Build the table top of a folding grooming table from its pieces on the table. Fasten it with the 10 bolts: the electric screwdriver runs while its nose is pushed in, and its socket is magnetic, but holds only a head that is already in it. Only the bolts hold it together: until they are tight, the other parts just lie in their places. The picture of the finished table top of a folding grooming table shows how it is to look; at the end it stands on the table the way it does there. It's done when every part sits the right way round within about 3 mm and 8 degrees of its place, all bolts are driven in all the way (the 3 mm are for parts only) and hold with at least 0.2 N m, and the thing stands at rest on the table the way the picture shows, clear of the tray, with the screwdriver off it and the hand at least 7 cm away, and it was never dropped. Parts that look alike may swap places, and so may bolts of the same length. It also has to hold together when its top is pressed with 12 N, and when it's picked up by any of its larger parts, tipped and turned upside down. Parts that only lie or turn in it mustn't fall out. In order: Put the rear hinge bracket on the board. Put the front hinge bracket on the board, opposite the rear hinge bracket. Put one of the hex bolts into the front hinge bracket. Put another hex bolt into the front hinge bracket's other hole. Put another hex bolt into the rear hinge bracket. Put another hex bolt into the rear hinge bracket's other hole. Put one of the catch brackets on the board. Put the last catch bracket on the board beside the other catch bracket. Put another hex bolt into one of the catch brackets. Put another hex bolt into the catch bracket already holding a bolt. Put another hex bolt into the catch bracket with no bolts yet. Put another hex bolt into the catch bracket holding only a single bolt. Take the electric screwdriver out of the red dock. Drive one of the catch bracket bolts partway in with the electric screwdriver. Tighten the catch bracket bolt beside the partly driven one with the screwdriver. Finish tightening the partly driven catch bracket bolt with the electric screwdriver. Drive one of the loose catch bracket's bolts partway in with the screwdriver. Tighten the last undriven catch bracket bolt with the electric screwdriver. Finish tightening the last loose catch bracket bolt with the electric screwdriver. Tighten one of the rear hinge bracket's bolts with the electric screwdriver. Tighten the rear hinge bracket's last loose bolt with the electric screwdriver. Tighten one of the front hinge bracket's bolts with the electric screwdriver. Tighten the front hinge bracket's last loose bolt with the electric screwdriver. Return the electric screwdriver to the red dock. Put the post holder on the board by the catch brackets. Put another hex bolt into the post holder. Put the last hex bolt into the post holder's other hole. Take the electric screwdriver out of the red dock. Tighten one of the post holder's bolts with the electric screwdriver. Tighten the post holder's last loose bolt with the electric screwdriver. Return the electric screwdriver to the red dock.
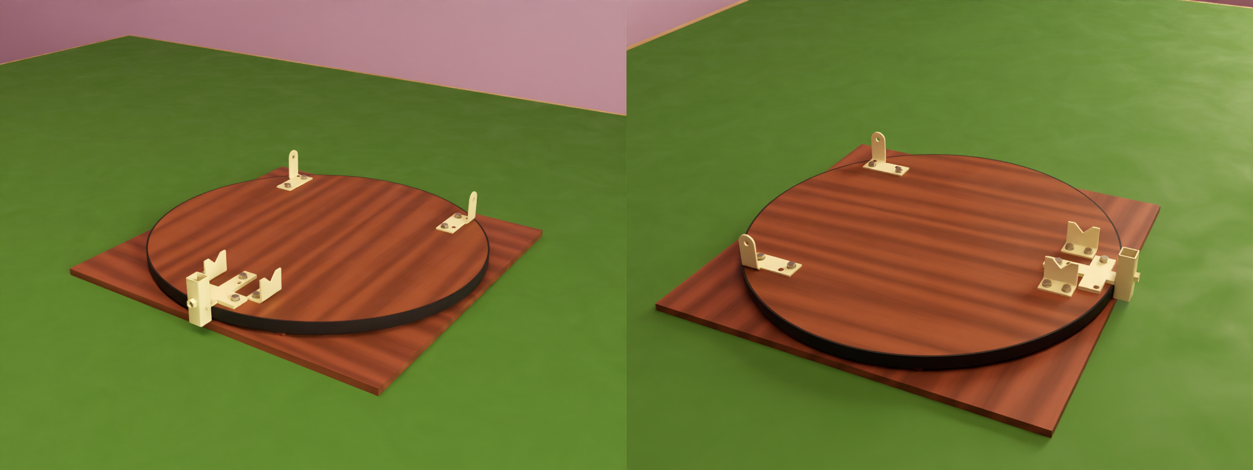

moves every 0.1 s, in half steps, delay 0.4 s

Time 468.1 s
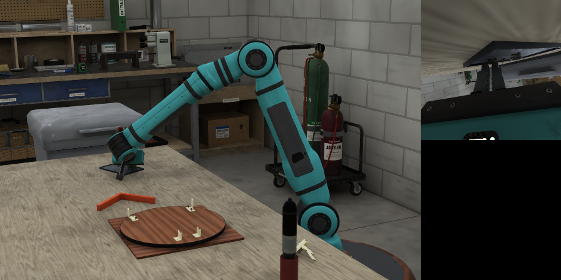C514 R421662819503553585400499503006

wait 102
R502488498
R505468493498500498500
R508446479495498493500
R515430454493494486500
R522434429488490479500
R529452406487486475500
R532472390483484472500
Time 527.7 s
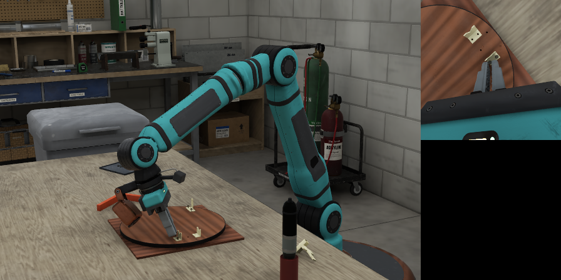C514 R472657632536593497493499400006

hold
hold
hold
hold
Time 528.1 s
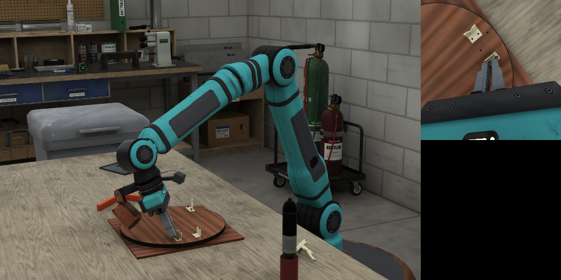C514 R472658632537593498497499400006

hold
hold
hold
hold
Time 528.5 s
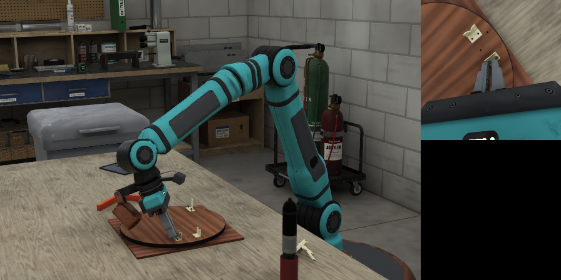C514 R472658632537593498497499400006

hold
hold
hold
hold
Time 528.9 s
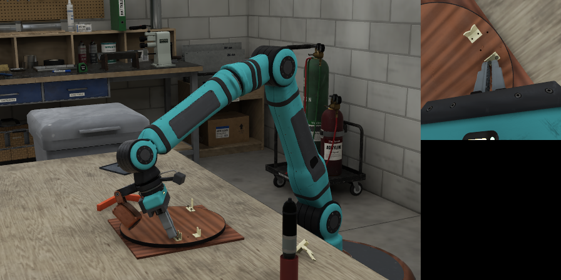C514 R472658632537593498497499400006

hold
hold
hold
hold
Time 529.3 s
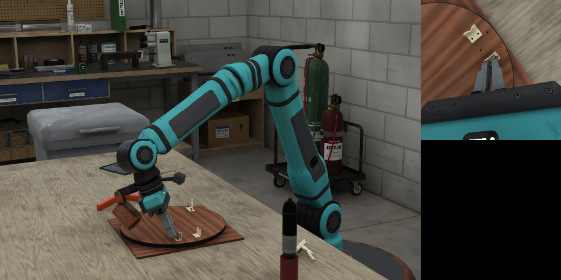C514 R472658632537593498497499400006

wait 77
R502498502500500500504
hold
R501488504
R501466504
R498446520498498502500
R488440549495496503500
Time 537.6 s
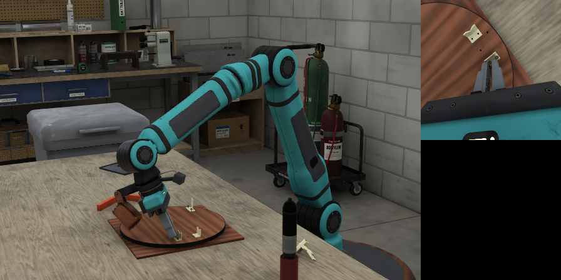C514 R472658632537593498497499400011

R478450579491492504500
R472468600489488506500
R467482612488484508500
R464492617488482510500
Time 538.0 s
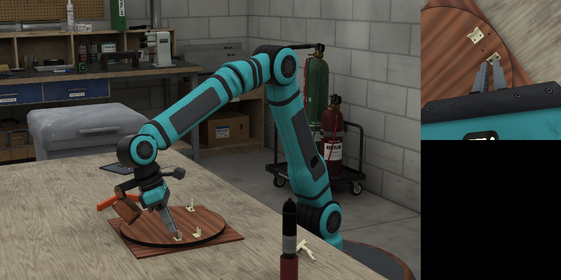C514 R472655632537593498497499400010

R462496619486480509500
R462498617485480511500
R464498617485480511500
R467496616485480513500
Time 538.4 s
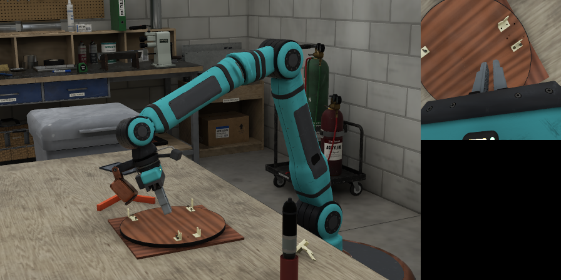C514 R467647650534594494504492400010

R466494618485478513500
R468494620485478513500
R468494620487478514500
R466496618487478516500
